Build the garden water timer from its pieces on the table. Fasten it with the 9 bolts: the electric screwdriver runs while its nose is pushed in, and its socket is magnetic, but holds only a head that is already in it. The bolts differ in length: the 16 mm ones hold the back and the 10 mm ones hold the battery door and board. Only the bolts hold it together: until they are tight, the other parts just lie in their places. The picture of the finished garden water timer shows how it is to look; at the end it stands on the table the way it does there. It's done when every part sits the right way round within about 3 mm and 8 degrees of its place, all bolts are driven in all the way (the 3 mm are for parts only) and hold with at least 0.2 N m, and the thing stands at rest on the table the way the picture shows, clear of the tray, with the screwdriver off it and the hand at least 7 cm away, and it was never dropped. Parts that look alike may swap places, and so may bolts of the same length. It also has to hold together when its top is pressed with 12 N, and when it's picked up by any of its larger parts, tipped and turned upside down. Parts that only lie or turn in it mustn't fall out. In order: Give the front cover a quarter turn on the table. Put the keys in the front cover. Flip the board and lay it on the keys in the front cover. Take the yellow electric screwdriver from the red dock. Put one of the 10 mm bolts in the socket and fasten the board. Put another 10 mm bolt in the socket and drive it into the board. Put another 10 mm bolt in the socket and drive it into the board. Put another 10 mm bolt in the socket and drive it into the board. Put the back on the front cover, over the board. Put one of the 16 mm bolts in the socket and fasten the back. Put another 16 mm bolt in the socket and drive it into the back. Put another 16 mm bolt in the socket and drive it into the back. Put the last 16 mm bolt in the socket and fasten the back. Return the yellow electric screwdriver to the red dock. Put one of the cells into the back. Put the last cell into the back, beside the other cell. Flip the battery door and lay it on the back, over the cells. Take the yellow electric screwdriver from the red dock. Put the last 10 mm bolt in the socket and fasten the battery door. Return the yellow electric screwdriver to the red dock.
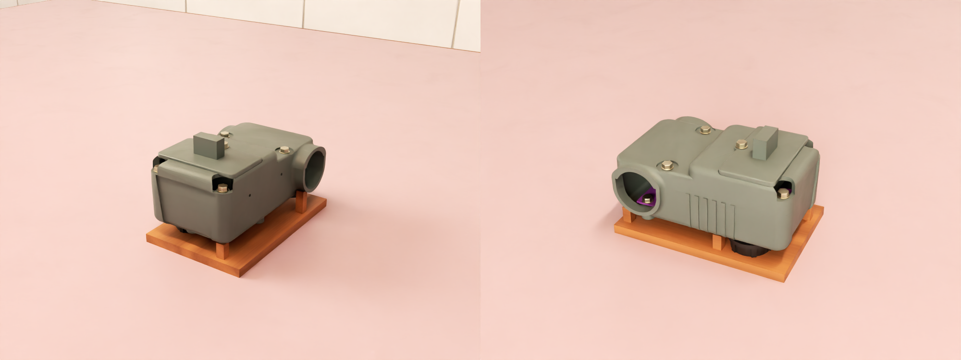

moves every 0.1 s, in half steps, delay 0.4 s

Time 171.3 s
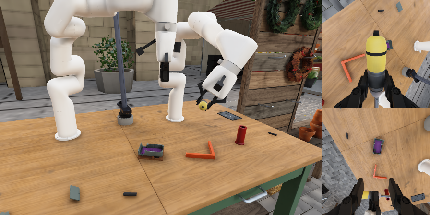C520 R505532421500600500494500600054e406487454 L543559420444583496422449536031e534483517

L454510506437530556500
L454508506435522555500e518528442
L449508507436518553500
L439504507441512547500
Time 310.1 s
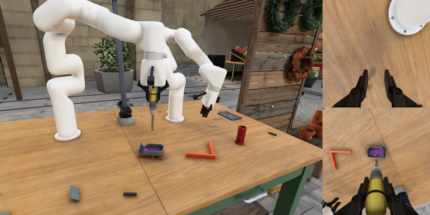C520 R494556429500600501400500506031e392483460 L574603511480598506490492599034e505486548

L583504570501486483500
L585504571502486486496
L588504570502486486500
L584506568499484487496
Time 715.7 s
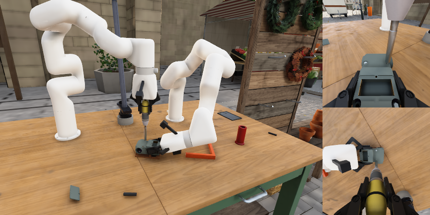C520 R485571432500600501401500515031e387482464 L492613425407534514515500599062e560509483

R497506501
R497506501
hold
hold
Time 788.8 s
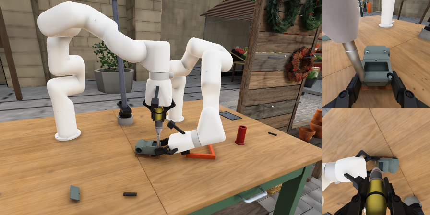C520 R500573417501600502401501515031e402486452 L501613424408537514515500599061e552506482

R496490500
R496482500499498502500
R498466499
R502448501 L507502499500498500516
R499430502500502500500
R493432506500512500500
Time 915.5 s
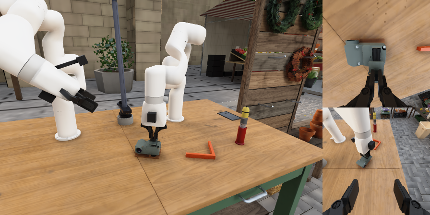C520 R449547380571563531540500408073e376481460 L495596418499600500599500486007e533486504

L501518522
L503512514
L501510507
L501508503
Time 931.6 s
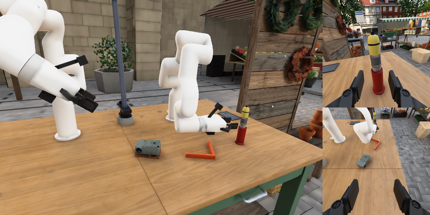C520 R449547380571563531540500408073e376481460 L593592452598502519519505402053e536496487

hold
L500500500
hold
hold
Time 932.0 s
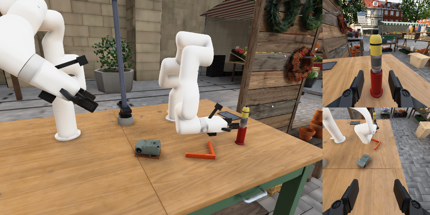C520 R449547380571563531540500408073e376481460 L594593452598500519519500402053e536497486

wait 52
L500500500500500500503
L508500501
L519502506498500499497
L535502509
L546502509499500497500
L551500508
L544502510
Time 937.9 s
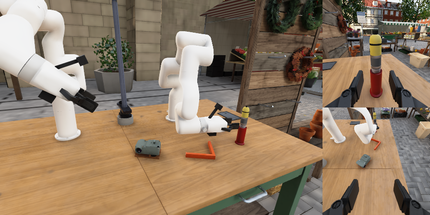C520 R449547380571563531540500408073e376481460 L595593452598500519519500402057e536497486

L534500508
L525498506
L513498501
hold
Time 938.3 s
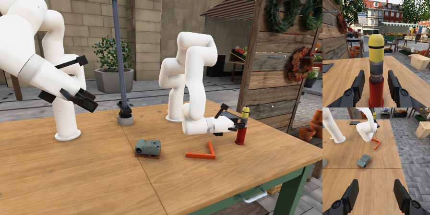C520 R449547380571563531540500408073e376481460 L604593454598499520520499402050e539498486

L502500501
L500500500500500500460
L500500500500500500460
L500500500500500500460
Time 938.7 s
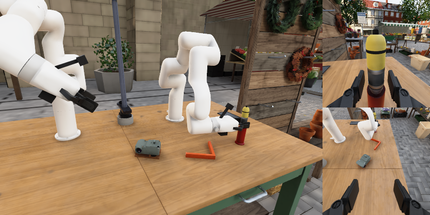C520 R449547380571563531540500408073e376481460 L609593455598499520519499402050e541497487

L500500500500500500460
L500500500500500500461
hold
hold
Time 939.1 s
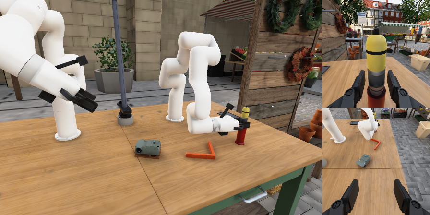C520 R449547380571563531540500408073e376481460 L609593455598499519519499402039e541497487

hold
hold
hold
hold
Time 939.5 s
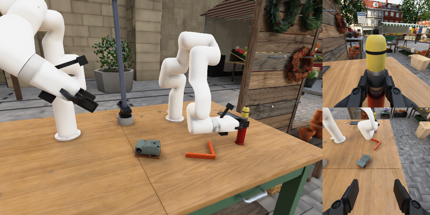C520 R449547380571563531540500408073e376481460 L609593455598499519519499402031e541497487

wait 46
R506498502505506504503 L500492500
R515494506512514512503 L500476500
R531486515522524520497 L501452498
R545476521532538531500 L500432496
R554470527540550539492 L501420498499500502500
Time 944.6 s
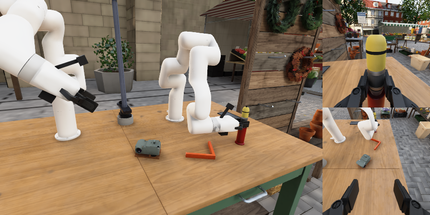C520 R449547380571563531540500408073e376481460 L609593455598499519519499402031e541497487

R558470531543558542500 L501414498
R554474532541562541500 L496416494505500509500
R553474533539564541500 L484422487514500519500
R551478533535564541497 L472438475523502538500
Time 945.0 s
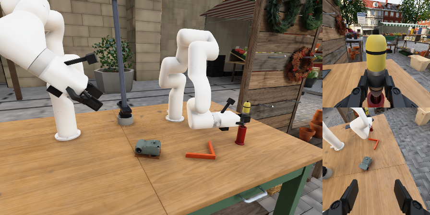C520 R456543384566569529516524404068e375481464 L609582455598499519519499402031e538490498

R554476532533568540500 L457460462534508558500
R555482534532572537500 L450474455539514571500
R547486533530574537500 L448482454540522575500
R545486537526574535496 L450480453538528575500
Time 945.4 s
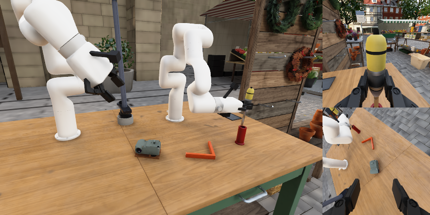C520 R466538390556579525470547417068e376481466 L608567454598505519519505402031e534484511

R548486540522574535500 L449478452533534575500
R546490539520578535500 L444482452529538575500
R544494540517578531500 L446484453521542574500
R542496539514578530497 L445490455512544575500
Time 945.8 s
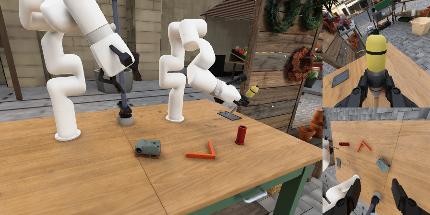C520 R477534397543588519423547457065e379481465 L598561445588545517499537407031e528481527

R543496547512578529500 L444492457503544575500
R541500548508580527500 L439496459494544576500
R536498543504580526500 L439498465488542575500
R535500545502580525496 L437500473481540575500
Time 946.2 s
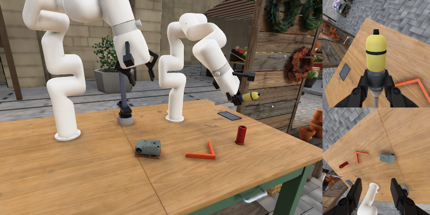C520 R486532405528595512405527514061e384481463 L587557436557582511452543423031e528481530

R535502545499578523500 L434504476474540576500
R528502536497564518500 L432506480468540575500
R520504526496548514500 L435508485464538574500
R512504514497526507500 L435506490458536569500
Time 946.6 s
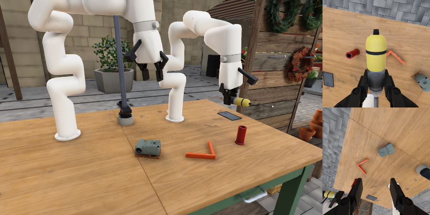C520 R495531415514599506425507566058e391483458 L574556427508600498416505445031e531481528

R506502507498510504500 L432510495453536565500
L430512501445534559500
L429514504438532554500
L431514508431530545500
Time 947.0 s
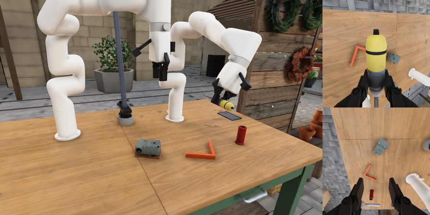C520 R501532423501600500464500593054e400485455 L559557423454587482416451478031e534482524

L433516511424526535500
L434516513420520525500
L432518517417518517500
L433514515416514508500
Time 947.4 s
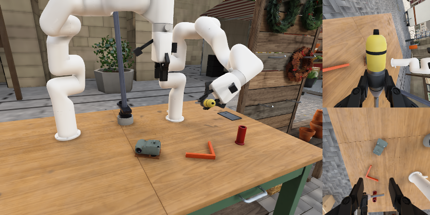C520 R501532424500600500468500595054e401486454 L545558422418550472443421524031e538483518

L433514515416508499500
L428510511424504494500
L427508504440502492500
L427500493461502494500
